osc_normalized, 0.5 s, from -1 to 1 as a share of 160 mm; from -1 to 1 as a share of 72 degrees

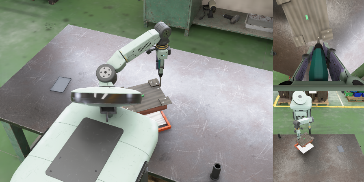R 765 0 337, 0 0 -100, 87 49 0, 27. Base. Camera -529 -409 1448, 67 29 -69, 39 -92 -1

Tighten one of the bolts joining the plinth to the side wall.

[0.000, 0.000, 0.000, 0.000, 0.000, 0.000, 1.00, 0.000, 0.000, 0.000]
